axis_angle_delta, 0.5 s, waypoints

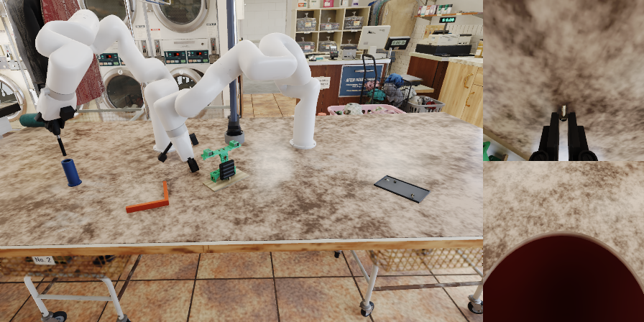R 387 -594 245, -32 -57 -76, -87 50 -1, 29. L 315 -156 33, -8 26 -96, -95 -30 0, 8. Camera 1271 55 525, -89 -2 -45, 0 100 -3

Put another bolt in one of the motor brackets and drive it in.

right position: 0.0 0.0 0.1; rotation: -0.96 -0.11 0.27 0.1; gripper: 0.0
left position: -0.9 -0.8 -0.1; rotation: 0.00 0.00 1.00 35.1; gripper: 0.6
